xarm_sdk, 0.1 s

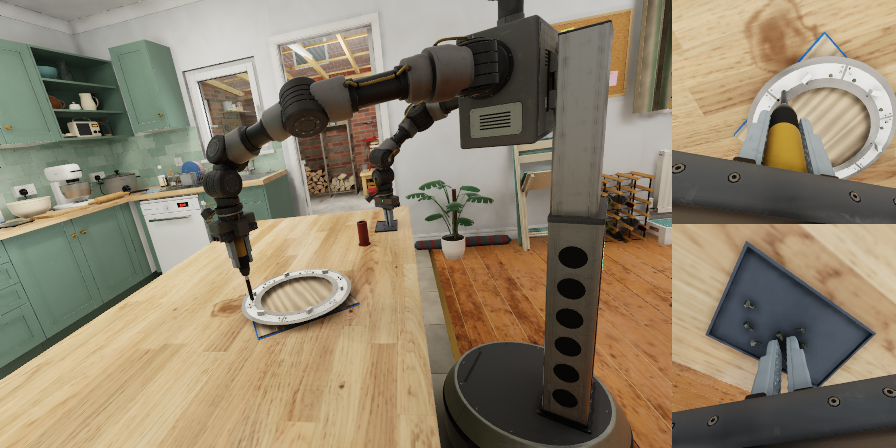R 556 -111 18, -1 -5 -100, 96 -26 0, 8. L 555 633 147, -1 0 -100, 0 -100 0, 30. Base. Camera -186 1061 440, 65 -71 -28, -76 -63 -15
right.set_servo_cartesian([556.1, -110.9, 18.2, 180.0, 3.1, 74.7])
right.set_gripper_position(62)
left.set_servo_cartesian([554.7, 632.8, 147.2, 179.7, 0.3, -0.1])
left.set_gripper_position(233)
base.move(0.0, 0.0, 0.0)

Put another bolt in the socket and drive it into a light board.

right.set_servo_cartesian([554.9, -110.6, 16.1, 179.9, 3.1, 74.7])
right.set_gripper_position(70)
left.set_servo_cartesian([554.1, 632.3, 146.9, 179.7, 0.3, -0.1])
left.set_gripper_position(10)
